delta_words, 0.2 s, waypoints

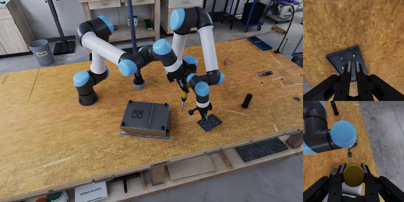R 172 641 781, 48 87 2, 5 -1 -100, 36. L 331 947 827, 21 98 5, -20 -1 98, 9. Camera 999, -1 69 73, 100 2 0

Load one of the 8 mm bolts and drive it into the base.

R up 1 close 10 L down 7 open 1
